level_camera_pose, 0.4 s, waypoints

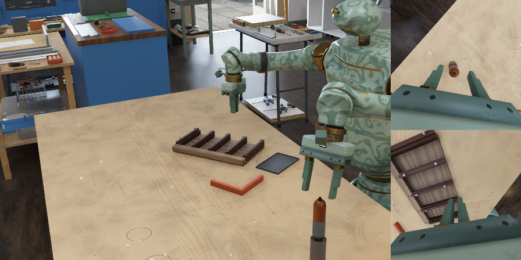R 116 695 1906, 0 100 0, 59 0 81, 10. L 256 593 1046, -20 95 -24, -75 0 66, 58. Base. Camera 1598, -2 38 93, 100 6 0
R529674727500600500559500581010 L564648512480595476425500566058 B500500500

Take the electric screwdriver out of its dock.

L564653511
